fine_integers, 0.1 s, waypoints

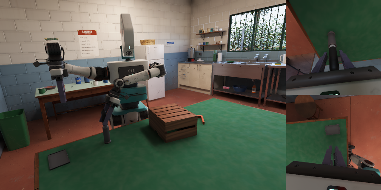R 462 -460 328, 0 0 -100, -100 0 0, 14. L 414 -271 144, 12 -48 -87, 97 25 0, 52. Base. Camera 1371 -314 555, -92 30 -26, 32 95 -5
46170,-46004,32759,-22207,22177,-4,1404,41440,-27099,14430,16558,21250,-4397,5214,0,0,0

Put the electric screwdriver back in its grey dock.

46106,-45975,32750,-22358,22014,94,1404,41414,-27028,17430,16554,21235,-4395,5214,38,5,6
